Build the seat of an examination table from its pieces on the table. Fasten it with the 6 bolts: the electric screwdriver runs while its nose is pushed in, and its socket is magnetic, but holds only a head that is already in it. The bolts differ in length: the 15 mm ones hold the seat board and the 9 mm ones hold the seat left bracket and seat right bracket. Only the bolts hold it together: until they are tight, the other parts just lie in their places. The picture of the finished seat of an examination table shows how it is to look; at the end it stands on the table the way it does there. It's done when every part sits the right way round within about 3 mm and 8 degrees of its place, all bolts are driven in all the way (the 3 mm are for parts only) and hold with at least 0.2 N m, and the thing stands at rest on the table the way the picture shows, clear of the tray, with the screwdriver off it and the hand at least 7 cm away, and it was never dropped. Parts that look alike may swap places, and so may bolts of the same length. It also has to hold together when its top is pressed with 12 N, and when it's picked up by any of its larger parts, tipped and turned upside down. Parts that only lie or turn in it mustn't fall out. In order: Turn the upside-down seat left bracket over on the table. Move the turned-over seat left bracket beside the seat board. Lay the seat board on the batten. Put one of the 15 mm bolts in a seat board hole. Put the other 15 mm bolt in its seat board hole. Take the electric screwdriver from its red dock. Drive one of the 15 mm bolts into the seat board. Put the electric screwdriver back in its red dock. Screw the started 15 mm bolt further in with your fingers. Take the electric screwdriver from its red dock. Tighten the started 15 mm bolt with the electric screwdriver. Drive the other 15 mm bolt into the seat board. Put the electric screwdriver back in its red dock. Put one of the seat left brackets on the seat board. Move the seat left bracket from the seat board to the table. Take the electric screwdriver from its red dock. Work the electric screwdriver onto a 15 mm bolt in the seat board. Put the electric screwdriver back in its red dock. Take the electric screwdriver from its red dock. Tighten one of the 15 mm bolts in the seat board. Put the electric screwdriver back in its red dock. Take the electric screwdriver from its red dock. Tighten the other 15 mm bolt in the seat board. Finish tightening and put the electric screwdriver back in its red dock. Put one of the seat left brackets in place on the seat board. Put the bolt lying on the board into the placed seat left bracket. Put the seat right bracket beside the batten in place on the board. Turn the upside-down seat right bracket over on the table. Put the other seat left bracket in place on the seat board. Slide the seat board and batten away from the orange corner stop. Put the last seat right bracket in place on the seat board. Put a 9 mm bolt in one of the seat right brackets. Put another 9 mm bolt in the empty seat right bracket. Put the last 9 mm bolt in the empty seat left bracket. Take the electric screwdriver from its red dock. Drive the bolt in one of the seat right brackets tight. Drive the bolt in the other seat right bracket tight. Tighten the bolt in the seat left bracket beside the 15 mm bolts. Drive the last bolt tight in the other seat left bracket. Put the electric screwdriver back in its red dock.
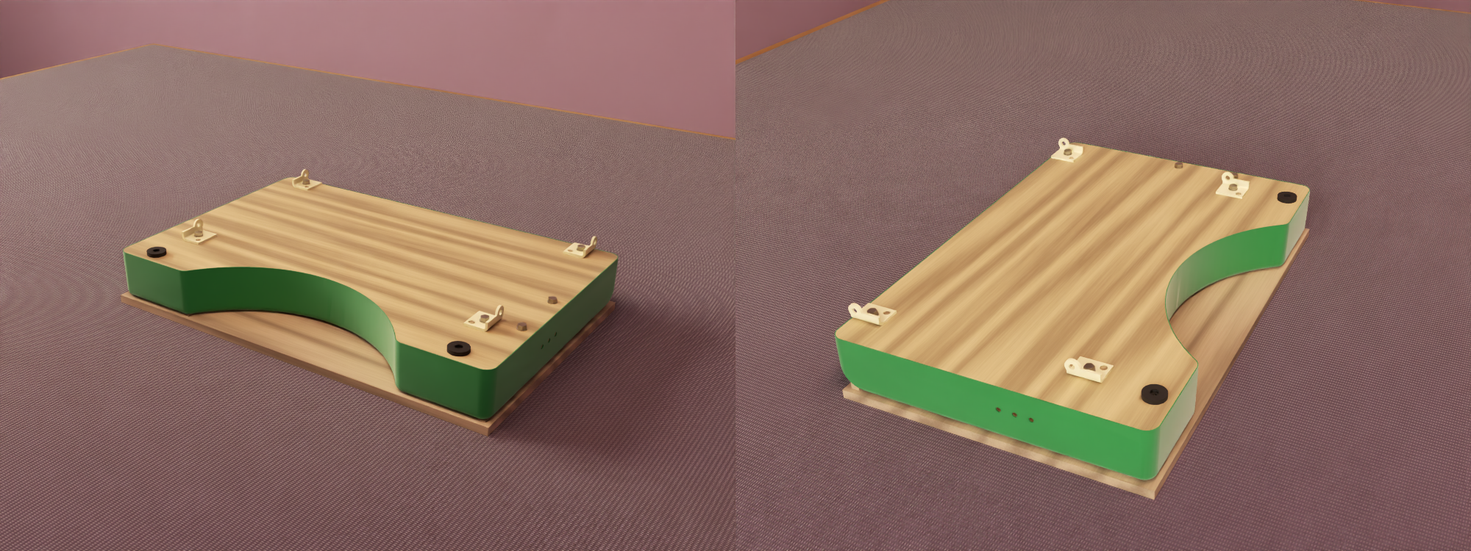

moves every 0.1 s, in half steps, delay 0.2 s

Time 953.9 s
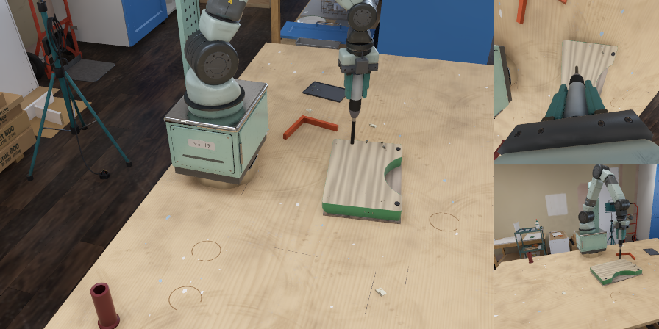C536 R567689589500600500600500509032e511573593

R531526527
R512524509
hold
hold
hold
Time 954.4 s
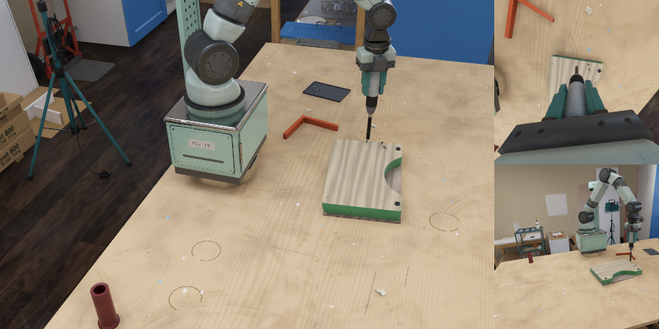C536 R577694597500600500599500511032e519578597

R500498500
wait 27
R501500502
R500504506
R500504511
R498504511
R499504509
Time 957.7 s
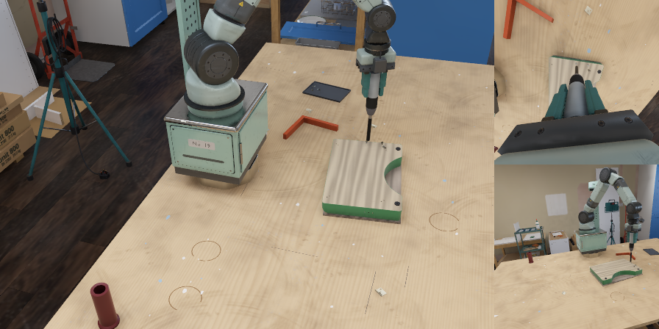C536 R577695598500600500599500511032e519579598

R500504506
R502502506
R501502502
R498502501
R498502501
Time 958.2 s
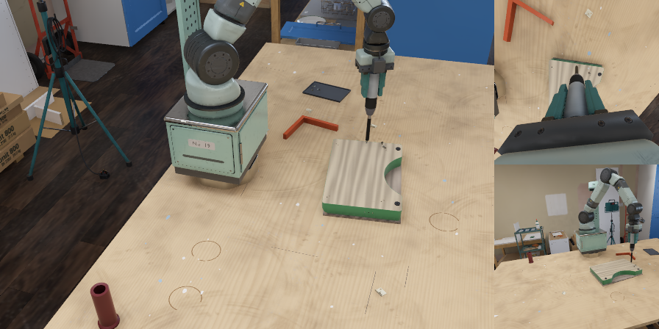C536 R577696600500600500599500511032e520579599

R500502500
R502502499
R500502500
R500504500
R500506500
